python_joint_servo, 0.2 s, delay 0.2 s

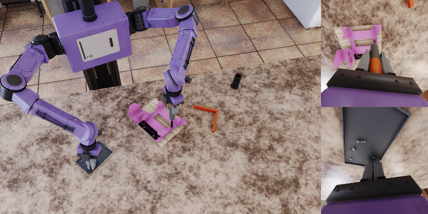R joints 106 36 53 91 61 72 -108, 596 -231 779, 29 -18 -94, 55 84 1, 7. L joints 121 36 59 86 87 97 108, 562 197 942, 1 0 -100, 99 11 1, 30. Torso joints 657. Base. Camera 1162 -136 1932, -52 24 -82, 41 91 0
right.servo_j([1.842, 0.627, 0.928, 1.594, 1.061, 1.264, -1.887])
right.gripper.move(0.007)
left.servo_j([2.118, 0.622, 1.021, 1.495, 1.511, 1.695, 1.885])
left.gripper.move(0.030)
torso.move(0.657)
base.move(0.000, 0.000, 0.000)

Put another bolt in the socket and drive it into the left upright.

right.servo_j([1.838, 0.623, 0.929, 1.588, 1.062, 1.263, -1.887])
right.gripper.move(0.000)
left.servo_j([2.106, 0.619, 1.019, 1.493, 1.510, 1.685, 1.889])
left.gripper.move(0.000)
